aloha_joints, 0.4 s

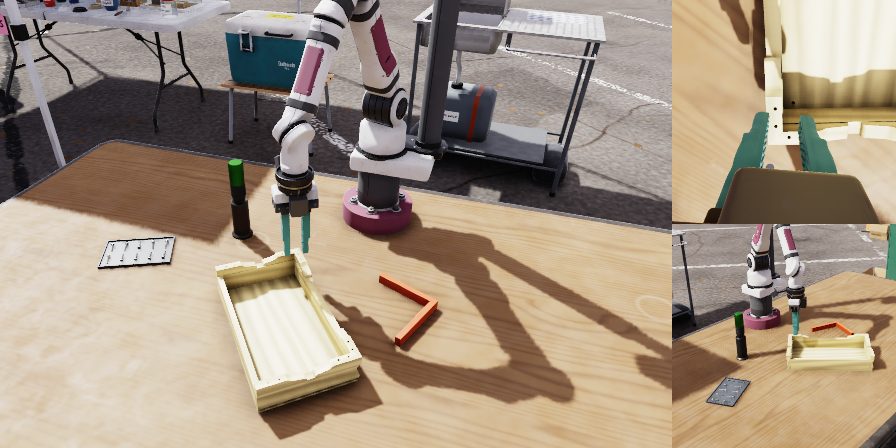R joints 18 23 126 -10 36 -59, 298 -98 88, 0 -1 -100, 54 -84 1, 24. Camera 1044 201 688, -79 -23 -56, -29 96 2
[0.313, 0.399, 2.199, -0.180, 0.635, -1.033, 0.30]

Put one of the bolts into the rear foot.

[0.418, 0.411, 2.070, -0.294, 0.798, -0.607, 0.43]
